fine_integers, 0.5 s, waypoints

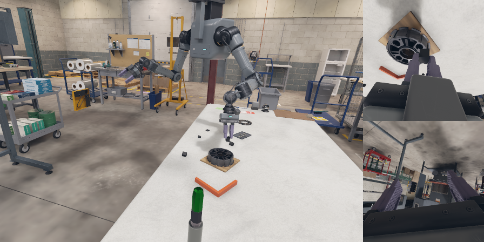R 592 -279 322, 81 -9 -58, -14 93 -35, 94. L 323 580 116, 18 26 -95, -84 55 -1, 20. Base. Camera 1094 1241 549, -54 -77 -34, -83 56 4
59183,-27915,32218,-3567,21755,-3126,9400,32303,58048,11572,-13534,25011,2092,2017,0,0,0

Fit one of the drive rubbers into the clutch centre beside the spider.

59147,-27927,32208,-3599,21820,-3116,9400,36300,64015,10696,-10789,25803,1979,1028,5,31,-1
